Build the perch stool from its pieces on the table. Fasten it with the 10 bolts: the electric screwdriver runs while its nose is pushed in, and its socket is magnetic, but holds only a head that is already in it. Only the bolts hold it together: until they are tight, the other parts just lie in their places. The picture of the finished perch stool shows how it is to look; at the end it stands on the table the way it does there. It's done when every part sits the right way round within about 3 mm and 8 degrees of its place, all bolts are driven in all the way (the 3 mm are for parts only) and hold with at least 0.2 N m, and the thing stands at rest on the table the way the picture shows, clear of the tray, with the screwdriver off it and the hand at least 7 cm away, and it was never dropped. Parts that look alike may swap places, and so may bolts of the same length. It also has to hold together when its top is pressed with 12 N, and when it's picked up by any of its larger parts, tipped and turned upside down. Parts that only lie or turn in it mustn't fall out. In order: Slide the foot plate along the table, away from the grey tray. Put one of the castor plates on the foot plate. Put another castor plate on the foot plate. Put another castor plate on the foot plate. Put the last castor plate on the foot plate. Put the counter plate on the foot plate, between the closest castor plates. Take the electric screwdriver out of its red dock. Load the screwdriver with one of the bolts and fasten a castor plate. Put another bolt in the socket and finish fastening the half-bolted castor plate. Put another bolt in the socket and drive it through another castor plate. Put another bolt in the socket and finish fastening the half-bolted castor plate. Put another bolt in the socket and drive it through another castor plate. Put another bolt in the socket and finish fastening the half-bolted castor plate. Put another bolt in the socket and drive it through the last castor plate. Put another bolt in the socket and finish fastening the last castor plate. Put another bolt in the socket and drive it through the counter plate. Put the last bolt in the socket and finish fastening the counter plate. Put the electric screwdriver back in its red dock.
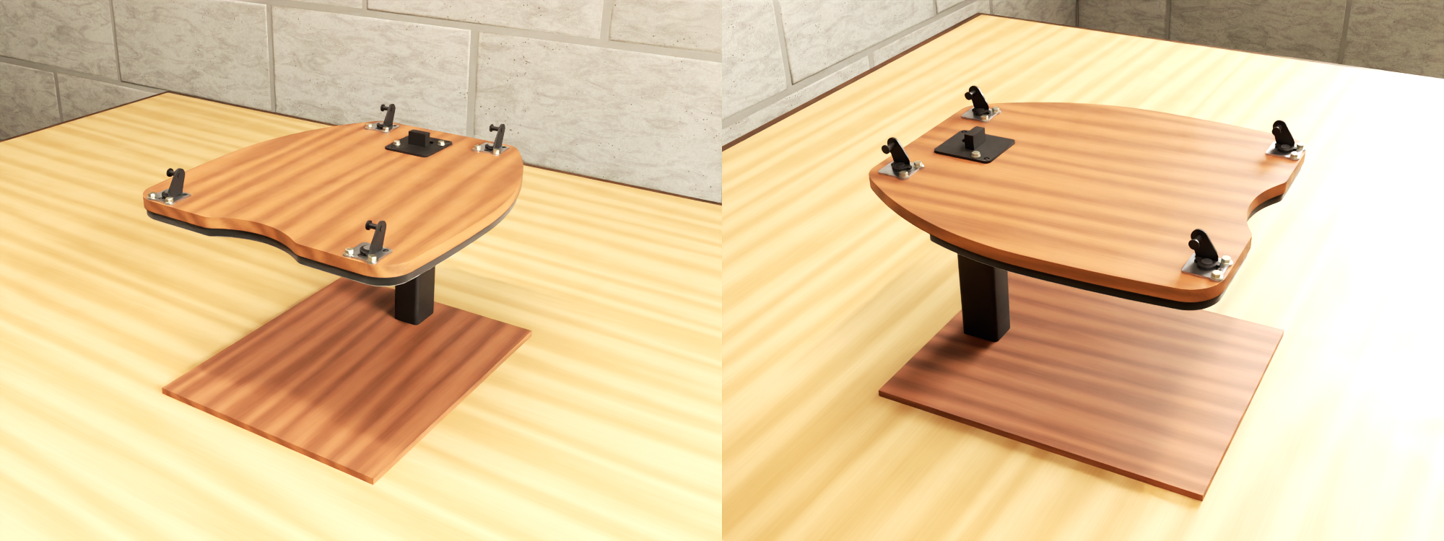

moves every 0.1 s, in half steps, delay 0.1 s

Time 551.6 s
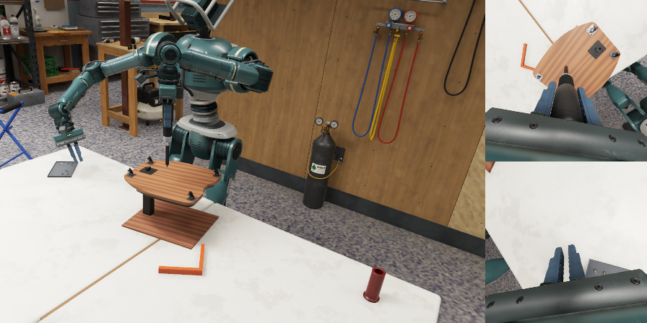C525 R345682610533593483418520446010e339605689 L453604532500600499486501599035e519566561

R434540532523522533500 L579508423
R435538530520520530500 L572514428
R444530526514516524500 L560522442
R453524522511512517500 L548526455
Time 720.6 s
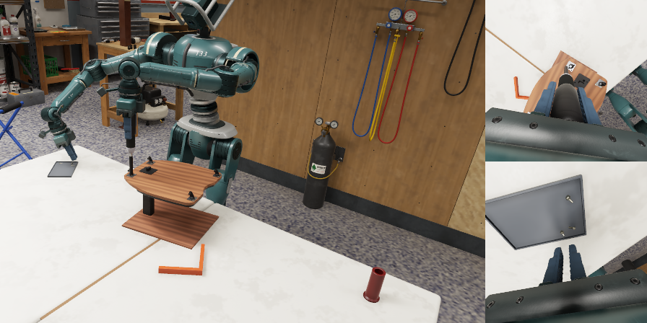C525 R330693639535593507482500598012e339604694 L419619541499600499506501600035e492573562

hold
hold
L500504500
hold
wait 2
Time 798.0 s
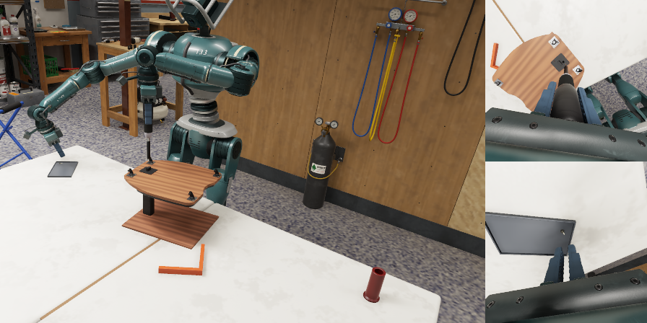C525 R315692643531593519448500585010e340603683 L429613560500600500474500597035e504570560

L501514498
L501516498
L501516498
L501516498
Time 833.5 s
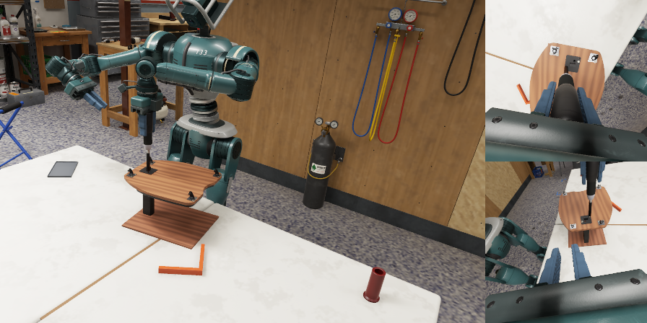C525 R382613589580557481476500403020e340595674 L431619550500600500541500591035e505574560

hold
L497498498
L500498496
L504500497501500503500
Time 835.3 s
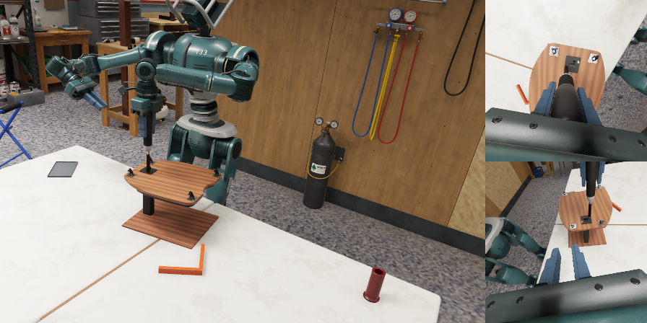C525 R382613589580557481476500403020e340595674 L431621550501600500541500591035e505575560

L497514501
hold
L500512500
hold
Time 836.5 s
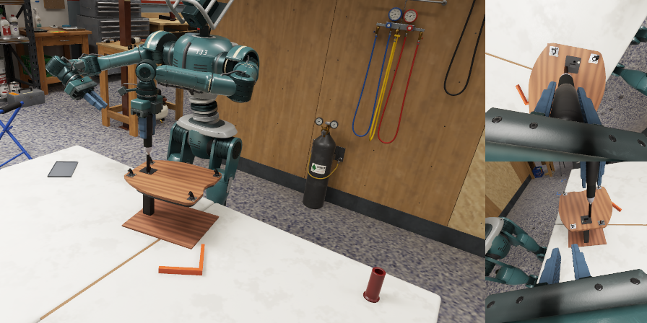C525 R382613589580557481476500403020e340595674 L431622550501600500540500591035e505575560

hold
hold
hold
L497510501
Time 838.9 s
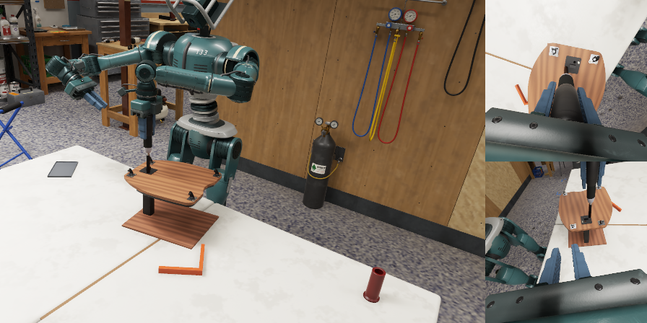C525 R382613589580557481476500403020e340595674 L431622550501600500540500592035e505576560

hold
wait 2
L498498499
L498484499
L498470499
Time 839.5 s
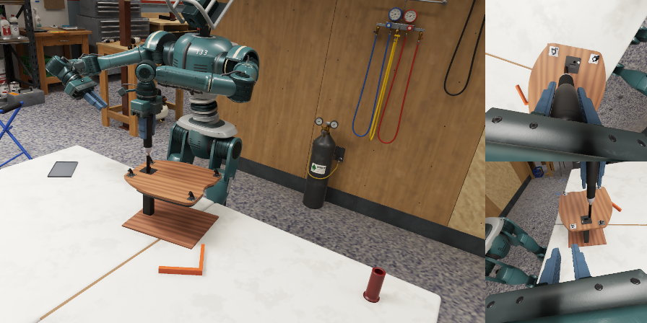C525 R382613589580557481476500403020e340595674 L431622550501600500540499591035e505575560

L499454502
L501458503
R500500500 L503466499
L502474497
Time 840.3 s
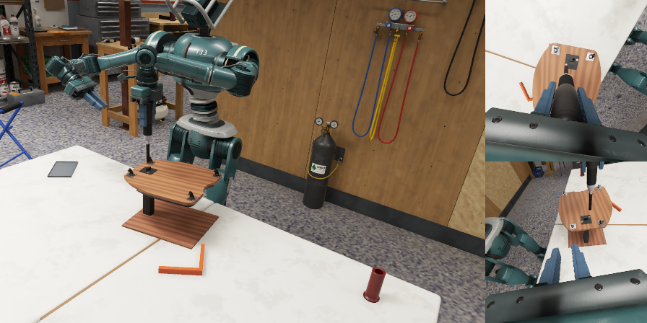C525 R382613589580557481476500403020e340595674 L431611550500600501541500591035e504571560

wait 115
L502496501
L503482499
L501464498
L498458499
L499466502
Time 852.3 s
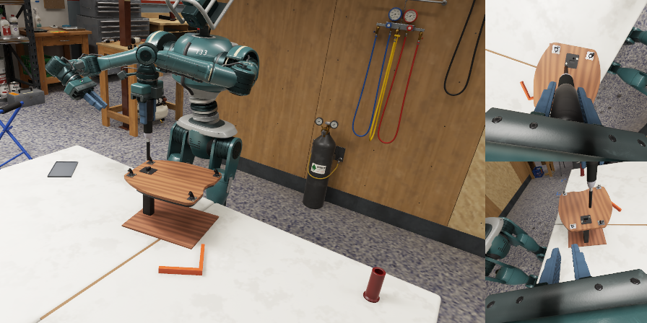C525 R382613589580557481476500403020e340595674 L431608550500600501541500591035e504569560

L500480500
hold
hold
hold
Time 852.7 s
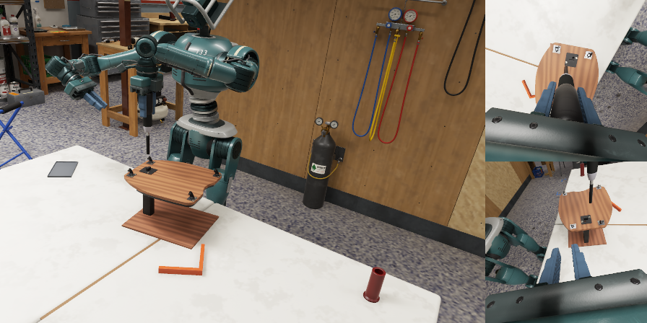C525 R382613589580557481476500403020e340595674 L431603550500600501541500591035e503567561

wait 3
B501503500
B502508500
B503513500
B504517500
B505521500
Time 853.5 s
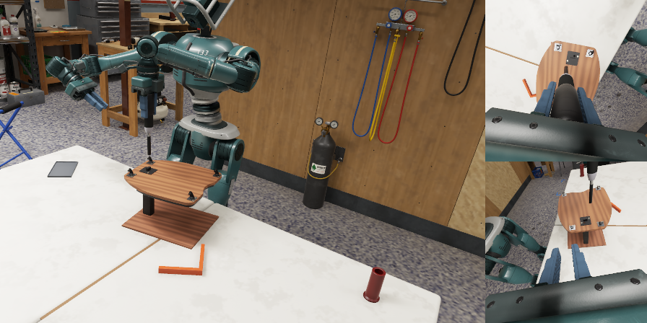C525 R384613587580557481476500403020e342595672 L433603548500600500541500591035e505567559

B506525499
B507529499
B508532500
B509535500
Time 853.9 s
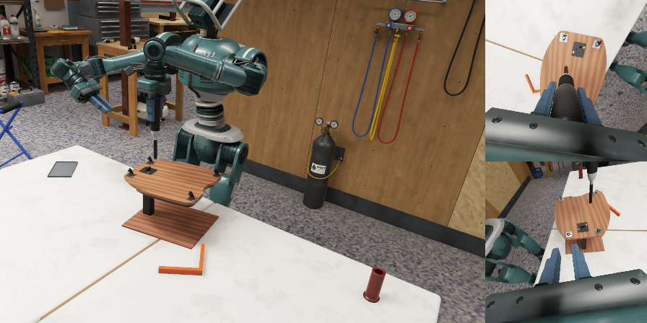C525 R391613580580557481476500403020e349595665 L440603540500600500541500591035e513567551

B509537499
B510538499
B510539500
B510539500
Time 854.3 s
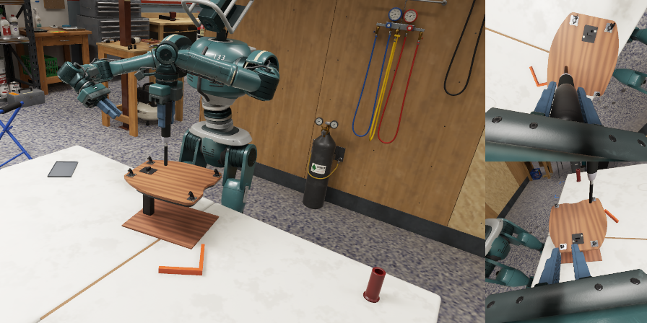C525 R402613569580557481476500403020e360595654 L451603529500600501541500591035e523567540

B509538499
B509538499
B509537500
B509535500
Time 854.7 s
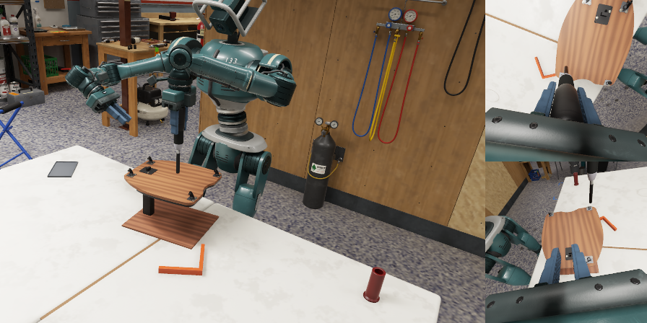C525 R414613557580557480476500403020e372595642 L463603518500600501541500591035e535567528

B508532500
B507529499
B506526499
B506522500
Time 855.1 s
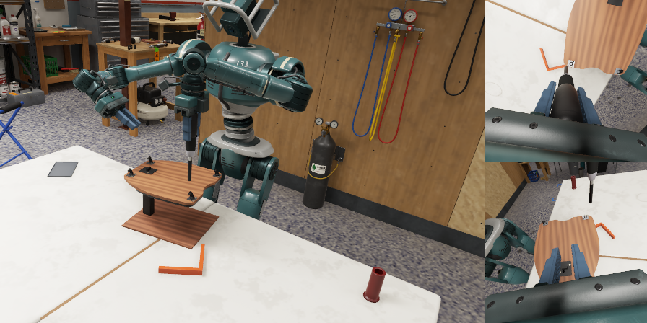C525 R424613547580557480476501403020e382595632 L473603507500600501541499591035e545567518

B505518500
B503513500
B502509500
hold
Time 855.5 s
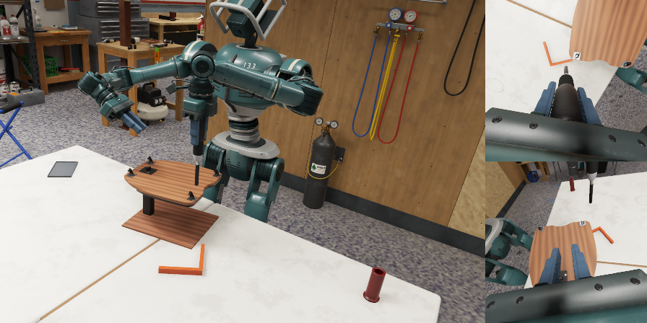C525 R430613541580557480476501403020e388595626 L479603501500600501541499591035e551567512

hold
hold
hold
hold
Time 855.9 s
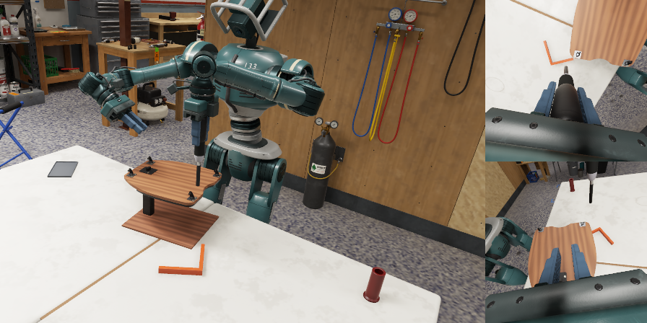C525 R430613541580557480476500403020e388595626 L479603501500600501541500591035e551567512

hold
hold
hold
hold
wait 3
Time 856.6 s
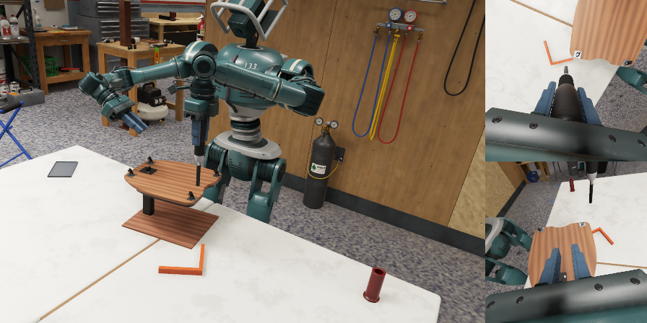C525 R430613541580557480476500403020e388595626 L479603501500600501541500591035e551567512

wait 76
L510500499
L529502493e530488499
L552508488
L571514482
L584524480
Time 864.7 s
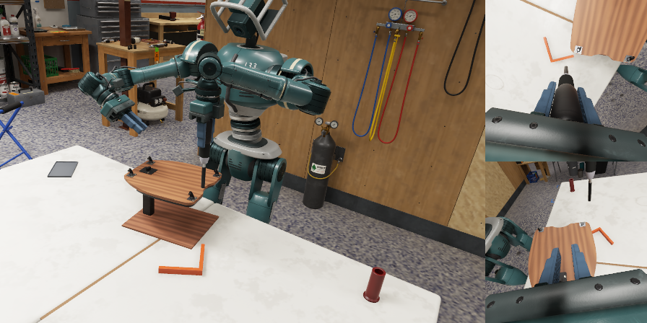C525 R430613541580557480476500403020e388595626 L485604500500600500541500591035e557566511

L590524479e586510509
L595522477
L600520476
L603520475
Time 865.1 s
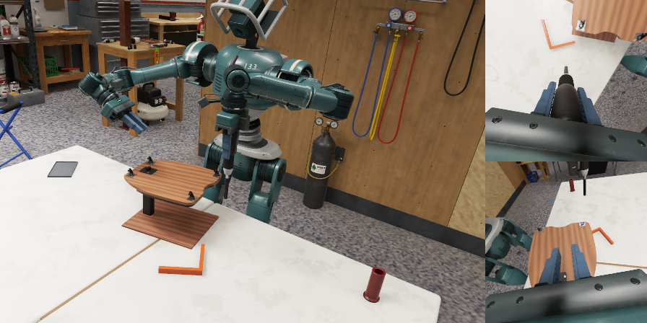C525 R430614541580557480476501403020e388596625 L503610495500600500541500591035e575569513

L603520475
L601520474
L601520474
L601522474
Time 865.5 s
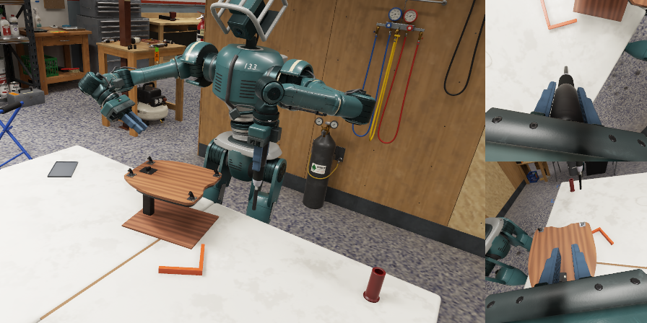C525 R430613541580557480476500403020e388596625 L525614490500600501541500591035e593572519

L598524472
L600526473
L599528477
L603528479
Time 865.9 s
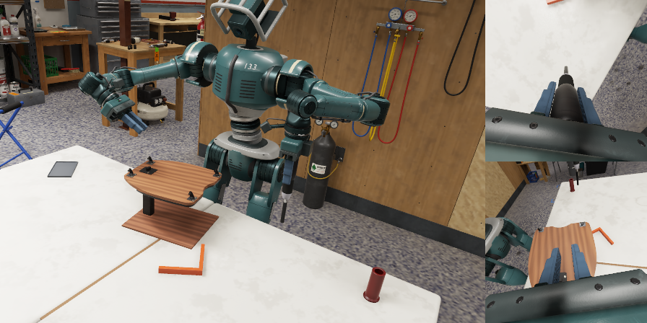C525 R430613541580557480476500403020e388596626 L546620485500600501541499591035e606575528

L604524478
L603520475
L602522477
L599522477
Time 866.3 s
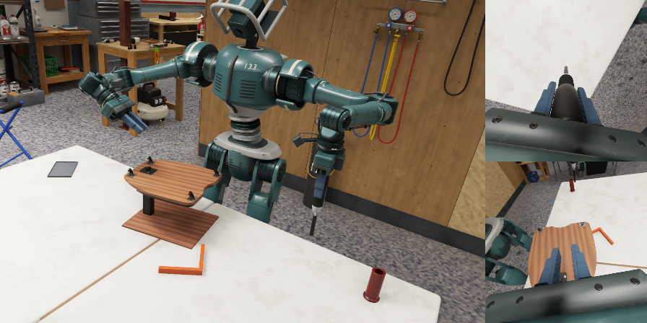C525 R431613541580557480476500403020e388596626 L568625480500600501541499591035e616576537

L599524475
L597522474
L600522473
L598520476
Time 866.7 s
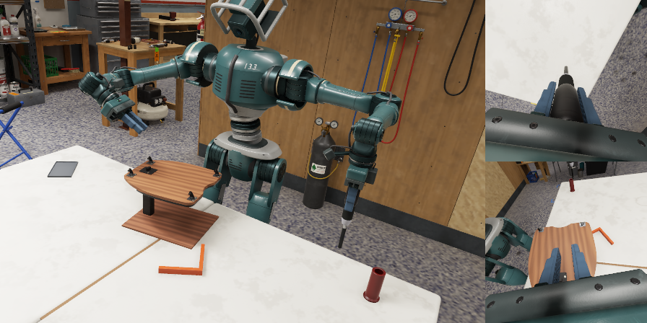C525 R431613541580557480476500403020e388596626 L589631475500600501541499591035e620576542

L588516482
L578514486498500499500
L567514487
L551512487
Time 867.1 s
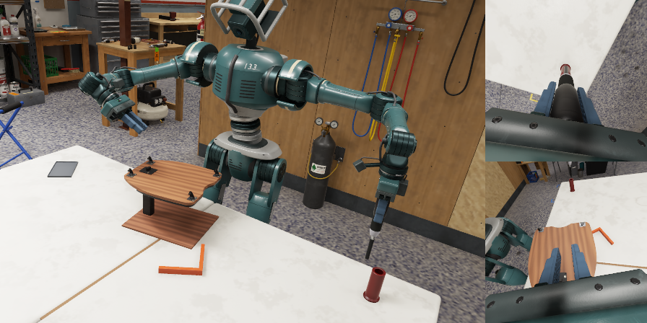C525 R431613541580557480476500403020e388596625 L608635471500600501541499591035e622576544

L535508490
L521504496
L510500499
hold
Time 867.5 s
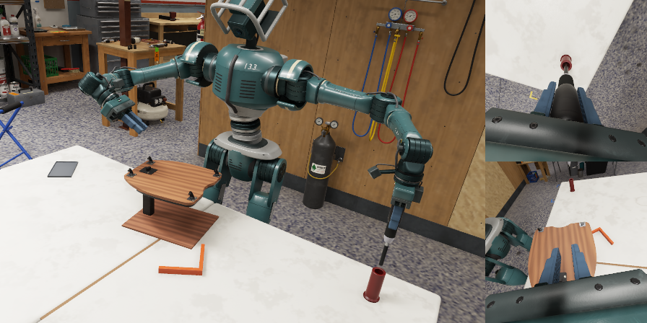C525 R431613541580557480476500403020e388596625 L616637469500600501541499591035e621577543

hold
hold
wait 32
L500504500
L499514502
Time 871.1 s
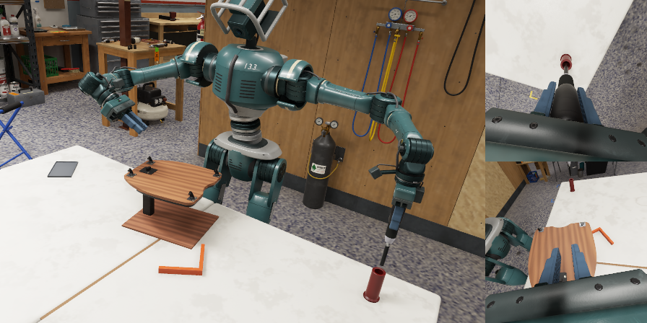C525 R431613541580557480476500403020e388596625 L617637469500600501541499591035e621577543

L497532501
L496548503
L496560503
L496568500
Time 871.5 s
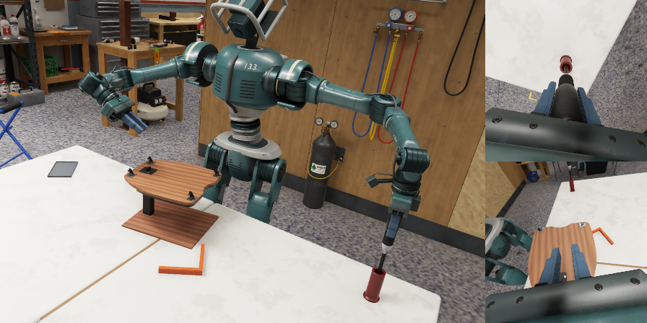C525 R431613541580557480476500403020e388596625 L616646469500600501541499591035e620577543

L499568497
L502562497
L503552499e486506483
L503542499
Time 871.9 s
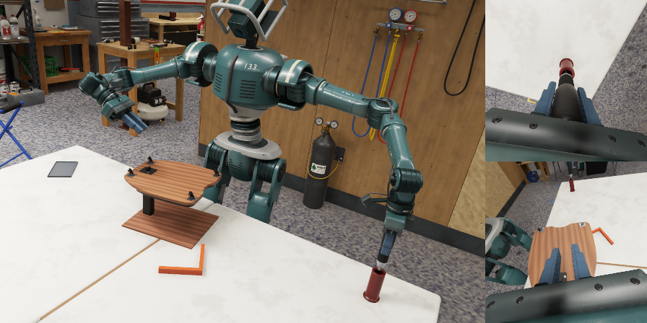C525 R431613541580557480476500403020e388596625 L616660469500600501541499591035e618580540

L502530501
L502522501
L500512500
hold
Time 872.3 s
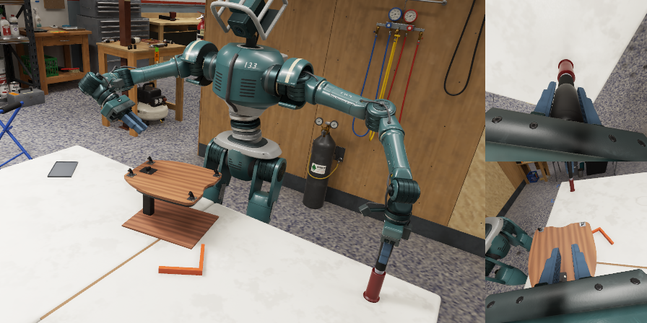C525 R430613541580557480476500403020e388595626 L616666469500600501541499591035e616581537

hold
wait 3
L499502497497500501523
hold
hold
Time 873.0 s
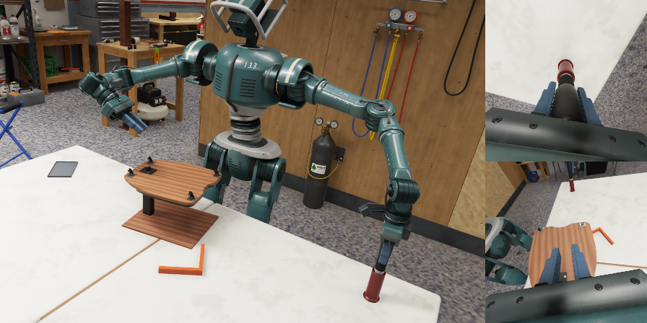C525 R430613541580557480476500403020e388595626 L616666469500600501541499591035e616581537

L500500500500500500500
hold
L500500500
hold
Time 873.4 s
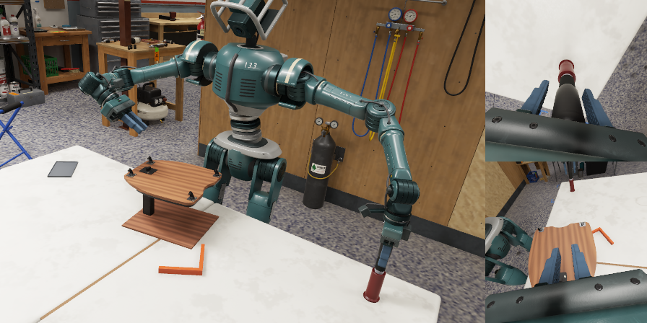C525 R430613541580557480476500403020e388595626 L616667469500600500541500591058e616581537

L502488501
L502472501
L502450501
L501436498
L503428499
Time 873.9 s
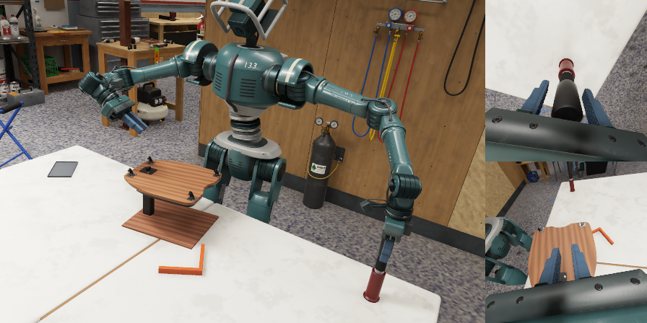C525 R431613541580557480476500403020e388595626 L616661469500600500541500591058e617580539

L500428500503500499500
L499436502
L498450499
L498462499
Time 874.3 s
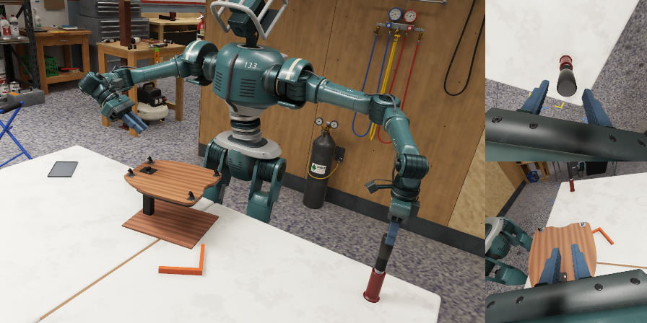C525 R430613541580557480476500403020e388595626 L617647469500600501541499591058e620577542

L498474499
L498484499
hold
hold
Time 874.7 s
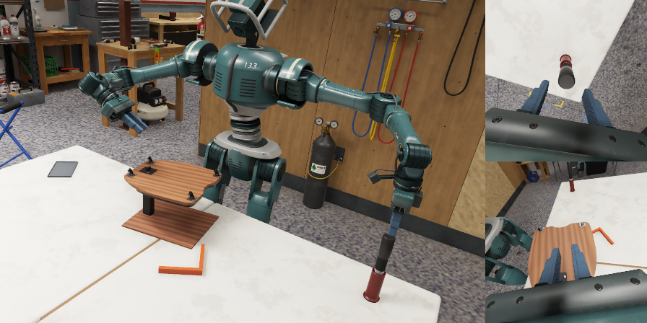C525 R430613541580557480476500403020e388595626 L616640469500600501541499591058e620576542

hold
hold
hold
hold
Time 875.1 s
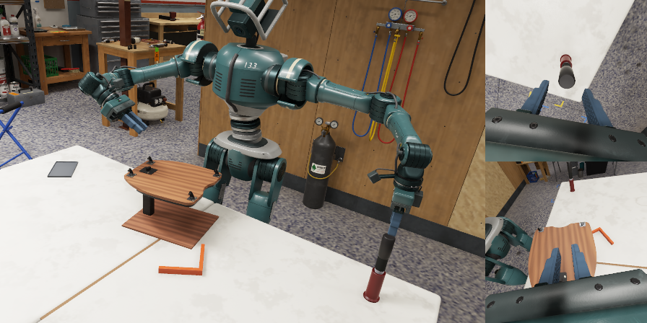C525 R430613541580557480476500403020e388595626 L616640469500600501541499591058e620576542

hold
hold
hold
hold
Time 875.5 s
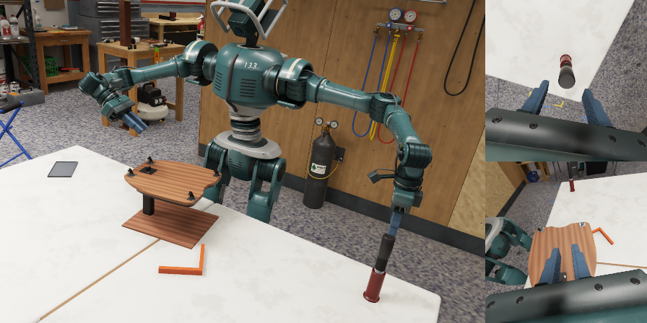C525 R430613541580557480476500403020e388595626 L616640469500600501541499591058e620576542

done
